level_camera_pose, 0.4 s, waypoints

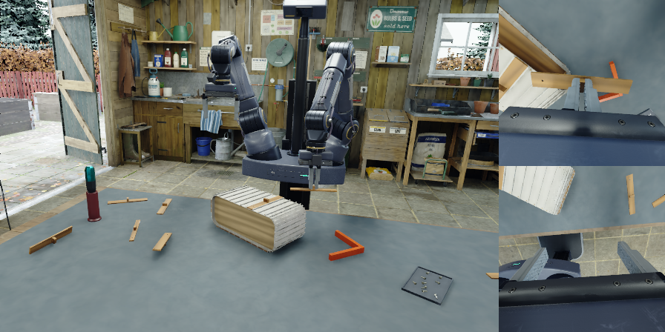R -103 188 1337, 0 100 0, -97 0 22, 110. L 234 392 1146, 0 99 -11, 100 -1 -5, 7. Base. Camera 567, 1 28 96, 100 -3 0
R474547584500600500403500522110 L559598536500599489600499495007 B500500500

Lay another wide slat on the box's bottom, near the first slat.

L536593536506599487593499538000
